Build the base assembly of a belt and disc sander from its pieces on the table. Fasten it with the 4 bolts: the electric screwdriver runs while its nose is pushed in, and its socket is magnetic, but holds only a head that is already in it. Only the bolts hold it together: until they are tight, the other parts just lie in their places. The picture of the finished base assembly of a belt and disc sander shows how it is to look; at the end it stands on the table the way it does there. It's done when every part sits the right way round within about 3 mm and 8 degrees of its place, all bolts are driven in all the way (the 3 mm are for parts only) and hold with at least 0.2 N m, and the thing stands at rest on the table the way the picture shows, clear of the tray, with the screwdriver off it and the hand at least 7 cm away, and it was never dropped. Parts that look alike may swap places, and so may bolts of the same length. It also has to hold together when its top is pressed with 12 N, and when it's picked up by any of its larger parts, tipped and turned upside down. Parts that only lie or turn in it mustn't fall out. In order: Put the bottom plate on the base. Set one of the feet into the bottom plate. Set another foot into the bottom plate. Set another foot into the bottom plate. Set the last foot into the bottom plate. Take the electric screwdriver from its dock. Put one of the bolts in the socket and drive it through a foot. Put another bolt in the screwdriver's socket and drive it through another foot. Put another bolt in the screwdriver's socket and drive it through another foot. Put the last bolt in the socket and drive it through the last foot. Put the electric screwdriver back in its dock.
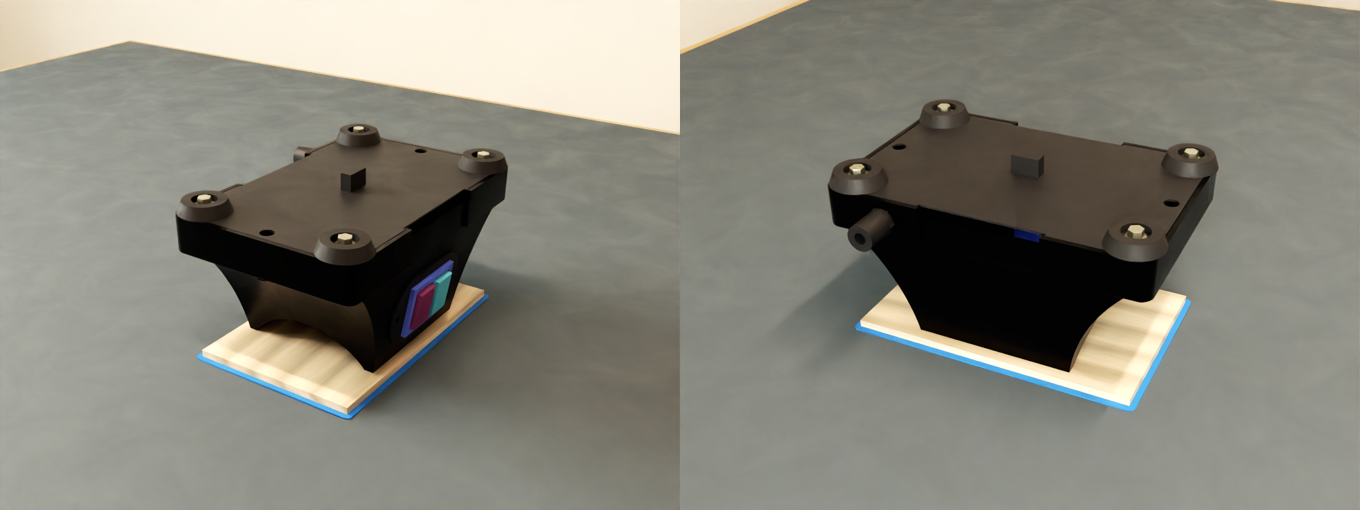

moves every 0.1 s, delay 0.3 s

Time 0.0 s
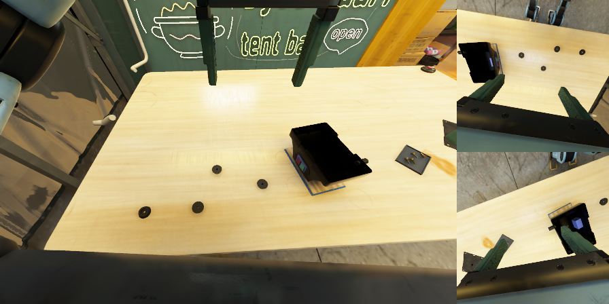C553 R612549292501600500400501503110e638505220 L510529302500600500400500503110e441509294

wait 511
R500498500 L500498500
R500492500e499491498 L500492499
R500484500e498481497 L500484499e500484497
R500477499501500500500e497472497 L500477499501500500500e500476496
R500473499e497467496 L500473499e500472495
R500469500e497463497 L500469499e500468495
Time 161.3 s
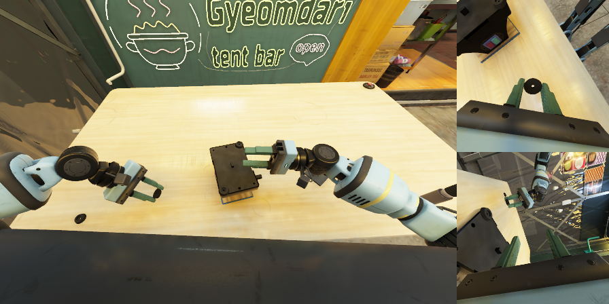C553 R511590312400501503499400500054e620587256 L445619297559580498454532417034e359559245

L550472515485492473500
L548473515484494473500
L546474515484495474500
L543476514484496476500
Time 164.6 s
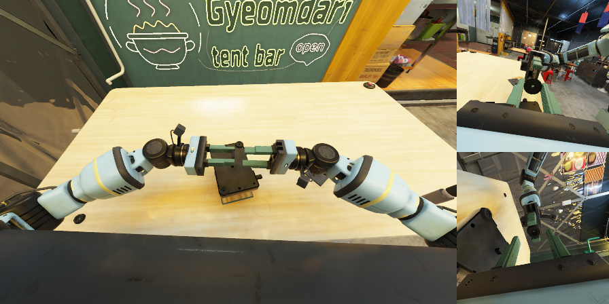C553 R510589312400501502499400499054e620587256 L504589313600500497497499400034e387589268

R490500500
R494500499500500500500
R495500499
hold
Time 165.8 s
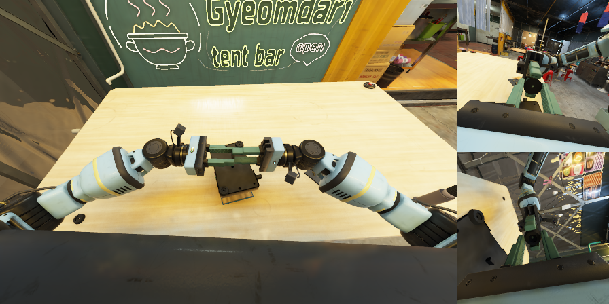C553 R503589312400499497501400499033e613591261 L504589313600500497497499400034e387589268

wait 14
L500500500501500500520
hold
hold
hold
R501500500 L498500500
R509501499 L488500500
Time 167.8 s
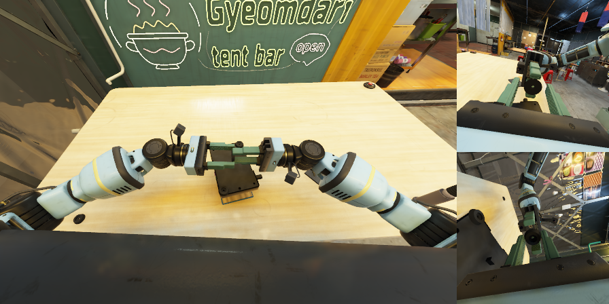C553 R503589312400499497501400499033e613591261 L504589313600500497497500400054e387589268

R517502498500500499500 L475501500
R516505496500500493500 L461505498504500503500
R510508496500500485500 L452510494508501508500
R506511495500500476500 L449515490514502513500e465470478
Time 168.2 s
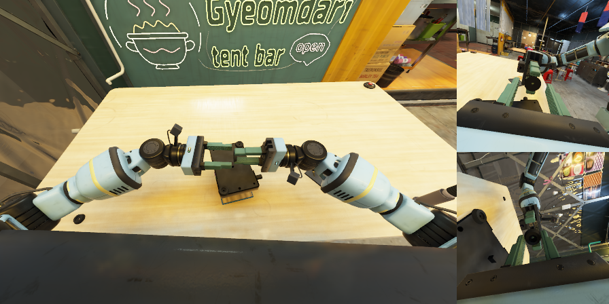C553 R506590312400500498500400500033e616590259 L499589313600500498498500400054e384588265

R506513495499500470500 L448518488519503517500
R508513495499500468500 L447518487521505519500
R509513494499500468500 L447519487520506520500
R509512495500501468500 L447519487519507520500
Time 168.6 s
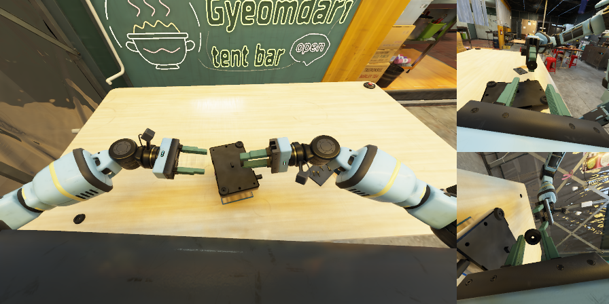C553 R509593310403525498475403500033e621581261 L480594310599515497495515401054e373581258

R509512495500501467500 L447519487519509520500
R509512495499501467500 L447518487518511520500
R510511496499501467500 L446518486517512520500
R510510496500501467500 L446518487517513520500
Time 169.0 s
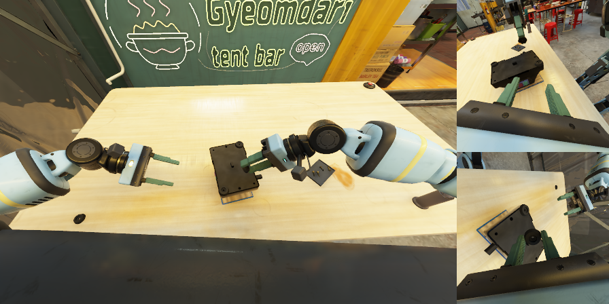C553 R513599308425566498433425500033e623561271 L457602304590544498478540411054e361566247

R510509495501501467500e464472530 L446517488516514520500
R510509495501502468500 L446517489514515519500
R510509496500502470500 L445518489513516520500
R508512496500501480500 L444517489512516520500
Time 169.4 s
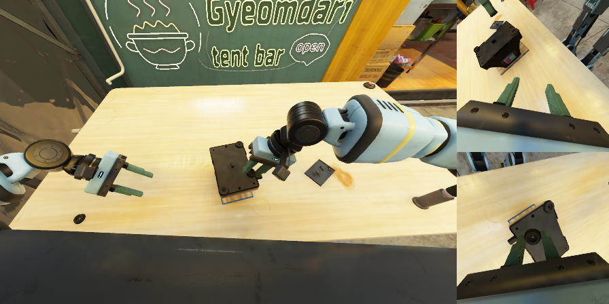C553 R517604306465594499406465502033e612550283 L434610298572569498450550430054e356553237

R505517495500500492500 L443515488511517520500
R503518496 L444514487509518520500
R501516498 L445514488508519520500
R500509499 L444514488506520520500
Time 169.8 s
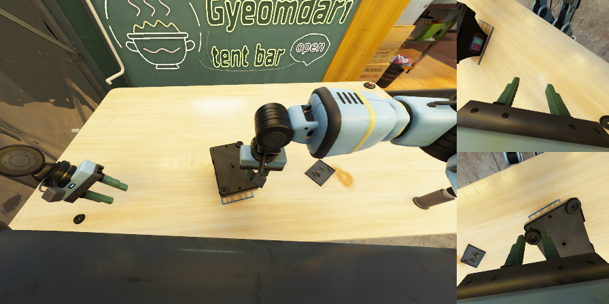C553 R521608304500600501400500504033e598542292 L411617293549587499422543454054e354542229

L444515488505520521500e501489490
R500500500e499496500 L449516488504518519500
L456517490502516517500
L466519493501510511500
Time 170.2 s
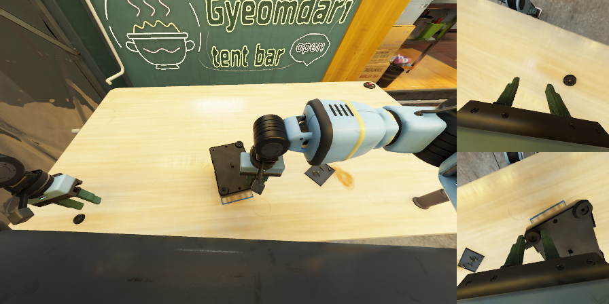C553 R521613303500600500400500504033e597545292 L383624287516599499402516488054e354532223

L479523494
L490519497
L497516498
L500509499
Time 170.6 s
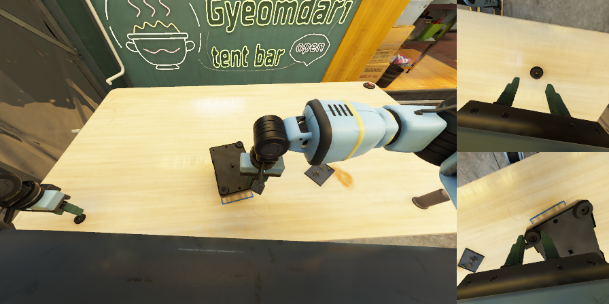C553 R521614304500600500400500504033e597545293 L368633284500600500400500504054e354532223

L500503500
hold
hold
hold
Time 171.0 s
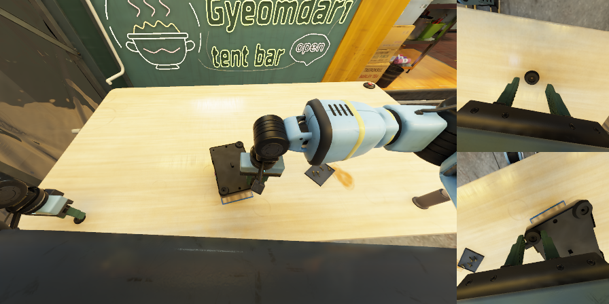C553 R521614304500600500400500504033e597545293 L368637283500600500400500503054e354534224

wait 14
R500503500
R500506501
R499507501
R499505501
R500503500
R500502500
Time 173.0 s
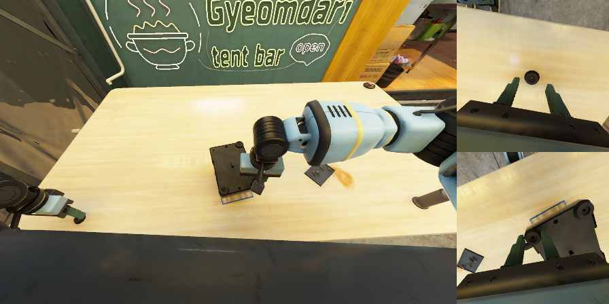C553 R521615304500600500400500504033e597545293 L368637283500600500400500503054e354534224

hold
R500502500
hold
hold
